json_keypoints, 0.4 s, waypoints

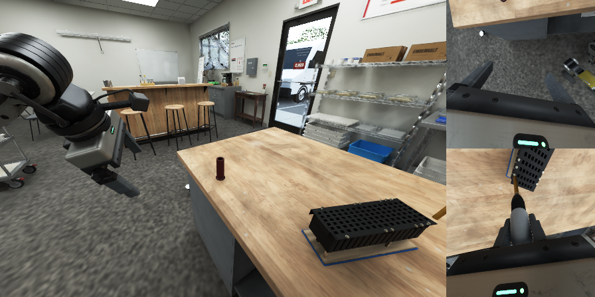R 540 -499 290, 31 0 -95, 52 84 17, 35. L 347 280 290, 42 0 -91, -78 -51 -36, 108. Base. Camera 129 22 476, 87 22 -45, 24 -97 0
{"right": {"points": [502.7, -499.7, 404.2, 526.2, -522.2, 285.5, 554.3, -476.5, 294.9]}, "left": {"points": [296.2, 280.1, 398.3, 297.0, 247.1, 266.4, 396.6, 312.9, 312.7]}, "base": [0.0, 0.0, 0.000]}

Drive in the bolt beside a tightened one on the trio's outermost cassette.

{"right": {"points": [498.0, -485.0, 406.5, 525.6, -509.2, 290.0, 548.4, -471.5, 296.1]}, "left": {"points": [296.0, 280.6, 398.2, 296.5, 247.5, 266.3, 396.7, 312.5, 312.5]}, "base": [0.0, 0.1, 0.000]}
